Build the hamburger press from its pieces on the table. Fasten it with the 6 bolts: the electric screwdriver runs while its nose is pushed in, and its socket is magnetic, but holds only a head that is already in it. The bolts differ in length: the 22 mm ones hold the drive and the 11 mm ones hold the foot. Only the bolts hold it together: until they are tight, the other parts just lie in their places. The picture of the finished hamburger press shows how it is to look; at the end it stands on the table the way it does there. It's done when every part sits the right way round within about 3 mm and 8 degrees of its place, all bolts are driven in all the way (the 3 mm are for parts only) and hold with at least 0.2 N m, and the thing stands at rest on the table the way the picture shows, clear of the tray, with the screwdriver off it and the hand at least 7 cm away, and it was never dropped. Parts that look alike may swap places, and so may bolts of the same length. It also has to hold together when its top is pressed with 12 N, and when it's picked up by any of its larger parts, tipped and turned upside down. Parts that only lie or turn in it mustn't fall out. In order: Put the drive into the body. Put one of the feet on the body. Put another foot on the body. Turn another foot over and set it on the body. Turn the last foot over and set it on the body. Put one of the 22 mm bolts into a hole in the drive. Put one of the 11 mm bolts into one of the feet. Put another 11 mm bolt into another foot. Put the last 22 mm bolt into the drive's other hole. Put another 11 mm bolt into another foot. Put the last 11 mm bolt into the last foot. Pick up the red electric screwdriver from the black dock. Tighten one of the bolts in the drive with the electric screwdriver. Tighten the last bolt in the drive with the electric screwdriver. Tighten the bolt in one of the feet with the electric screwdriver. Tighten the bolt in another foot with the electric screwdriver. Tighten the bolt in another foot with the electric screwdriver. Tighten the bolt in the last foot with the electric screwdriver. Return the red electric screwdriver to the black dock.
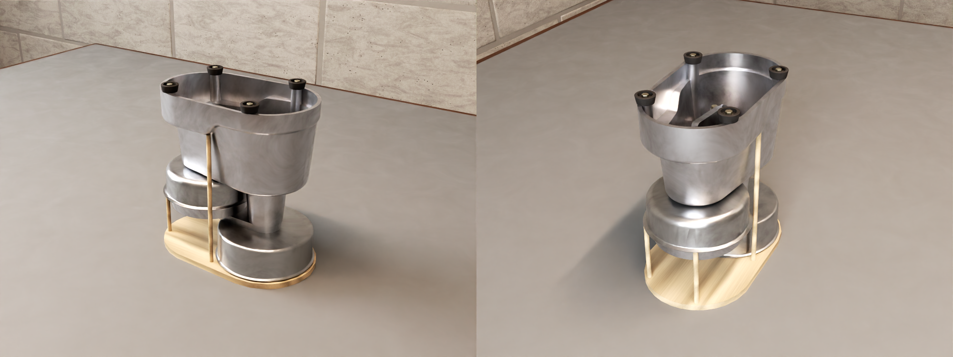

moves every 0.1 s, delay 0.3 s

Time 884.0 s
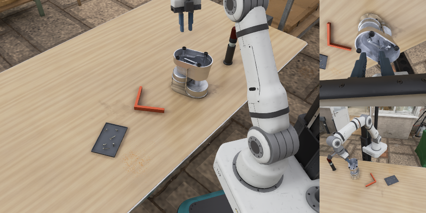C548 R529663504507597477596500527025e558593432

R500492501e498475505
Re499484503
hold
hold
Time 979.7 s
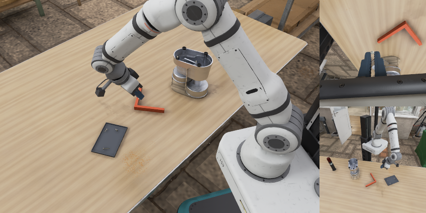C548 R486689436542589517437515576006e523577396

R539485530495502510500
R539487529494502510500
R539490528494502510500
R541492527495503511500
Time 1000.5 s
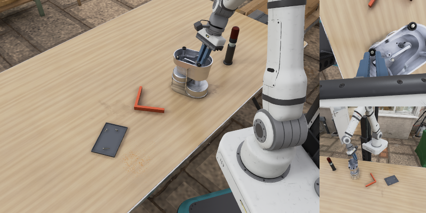C548 R543682477473595484445499584010e573565418

R457496488506505483500
R454501485506504485500
R453505484505504486500
R454508483505504488500
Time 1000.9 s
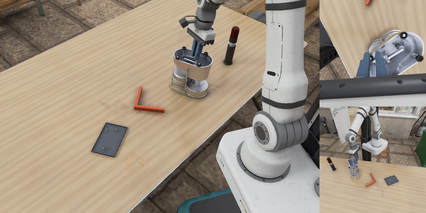C548 R534675475491599491450503587010e567563410

R454510481504504489500
R455511478504503490500
R456512477504503490500
R458513475504503491500
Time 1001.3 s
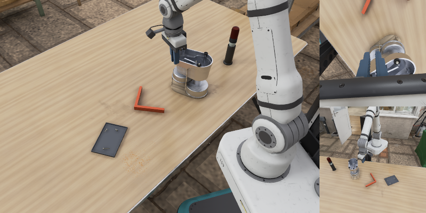C548 R514677469512599500456505590010e554565408

R459513473503503491500
R460513470503503491500
R462514468503503491500
R464515467503503491500
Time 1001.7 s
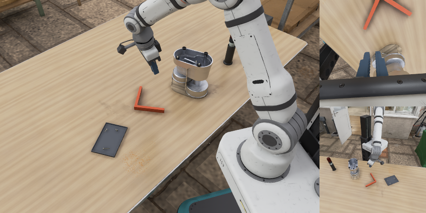C548 R495682459526596505462506592010e538572408

R465516467503503491500
R467517467503502491500
R470518466504502491500
R472519464504503491500
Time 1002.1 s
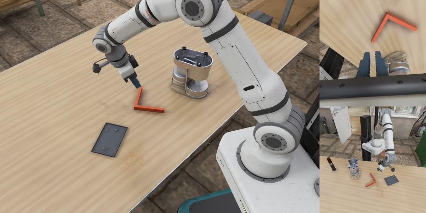C548 R481687447538592508466506594010e522581404

R473521462504503491500
R475524462503503490500
R477525463503504489500
R479528466504504489500
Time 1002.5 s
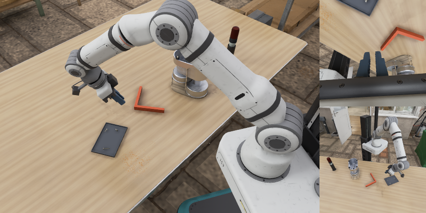C548 R467694432551586511470505595010e507594398

R482530468505503489500
R486531472504503488500
R488531478504504489500
R492530486504503490500
